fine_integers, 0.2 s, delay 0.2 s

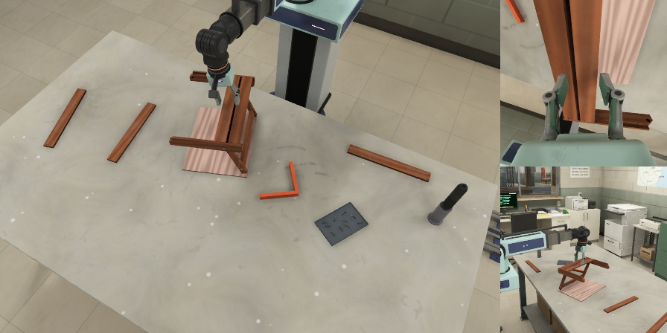R 629 26 221, -6 14 -99, 37 -92 -15, 50. Base. Camera 1374 528 1177, -48 -27 -83, -49 87 0
62907,2589,22099,-29359,-5696,432,5002,0,0,0

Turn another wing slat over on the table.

59673,10149,23846,-28837,-9076,131,5003,1,6,0
